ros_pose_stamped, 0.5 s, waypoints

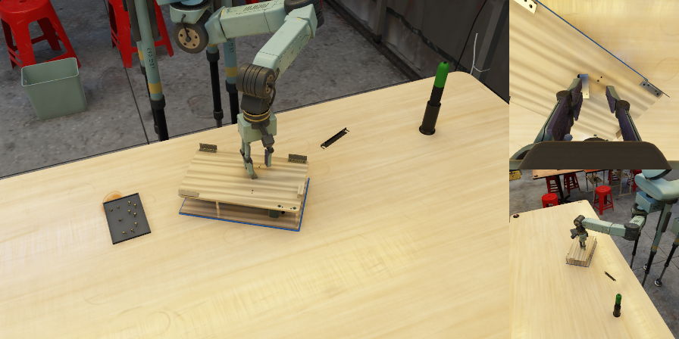R 725 22 860, 0 0 -100, -1 100 0, 41. Base. Camera 1618 -281 1713, -70 23 -68, 34 94 -3
pose: {position: {x: 0.7250, y: 0.0217, z: 0.8598}, orientation: {x: -0.006, y: 1.000, z: 0.000, w: 0.002}}
gripper: {position: 0.0405}
base: {forward: 0.0000, left: 0.0000, turn_left: 0.000}

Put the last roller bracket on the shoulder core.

pose: {position: {x: 0.7249, y: 0.0179, z: 0.8563}, orientation: {x: -0.006, y: 1.000, z: 0.000, w: 0.002}}
gripper: {position: 0.0404}
